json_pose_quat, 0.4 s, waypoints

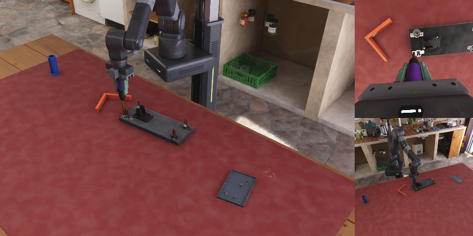R 476 319 149, 1 0 -100, -44 90 0, 30. Base. Camera 938 1596 971, -40 -70 -59, -87 50 0
{"arm": {"position": [0.476, 0.319, 0.149], "rotation": [0.003, -0.223, 0.975, -0.001], "gripper": 0.030}, "base": [0.000, 0.000, 0.000]}

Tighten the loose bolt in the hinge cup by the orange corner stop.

{"arm": {"position": [0.475, 0.320, 0.142], "rotation": [0.000, -0.223, 0.975, 0.002], "gripper": 0.000}}
